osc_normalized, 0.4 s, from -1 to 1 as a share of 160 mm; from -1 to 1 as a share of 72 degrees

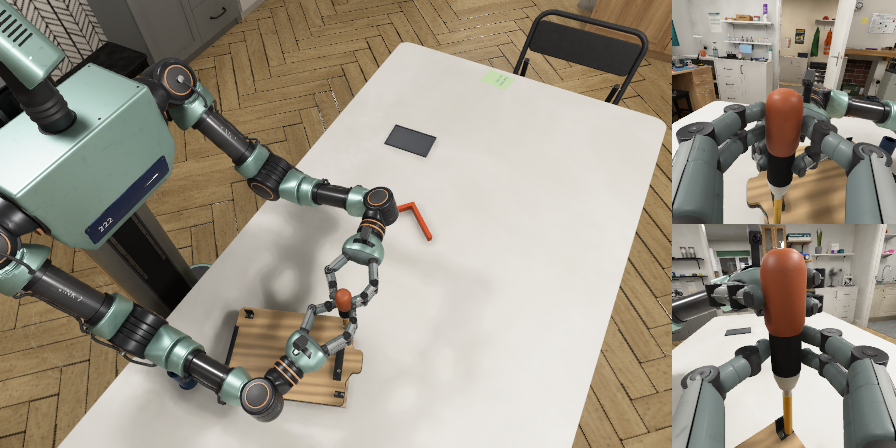R 620 49 217, 19 98 5, 98 -19 1, 22, tips 0 -18 144, 12 21 146, -12 21 146. L 621 61 263, 16 -99 -2, -99 -16 1, 27, tips 0 22 144, 12 -22 146, -12 -23 146. Base. Camera 833 -250 1088, -32 46 -83, 86 51 -5

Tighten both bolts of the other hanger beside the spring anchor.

[0.015, 0.039, -0.005, 0.000, 0.000, 0.000, 0.88, 0.000, 0.000, 0.000, 0.000, 0.000, 0.000, 0.000, 0.000, 0.000, 0.020, 0.037, -0.005, 0.000, 0.000, 0.000, 0.81, 0.000, 0.000, 0.000, 0.000, 0.000, 0.000, 0.000, 0.000, 0.000, 0.000, 0.000, 0.000]
